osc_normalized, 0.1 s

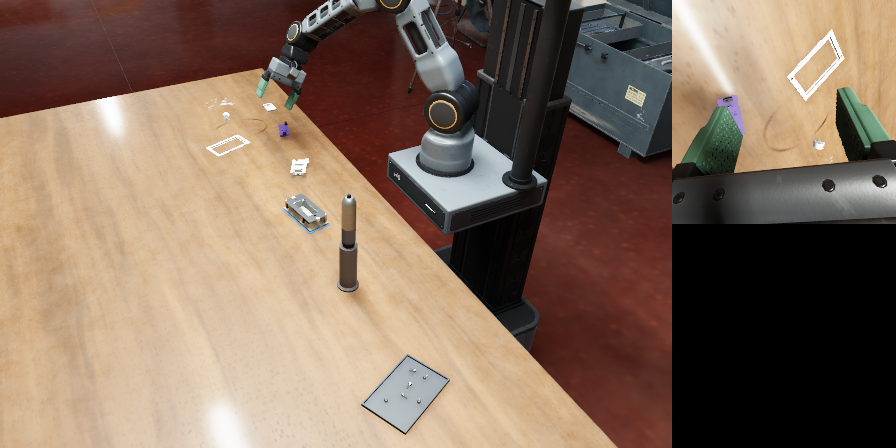R 407 -369 143, 53 9 -84, 84 -15 52, 84. Base. Camera 944 1159 934, -34 -71 -61, -90 43 0

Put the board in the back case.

[-0.026, -0.006, -0.027, -0.103, 0.067, 0.217, -0.78, 0.000, 0.000, 0.000]
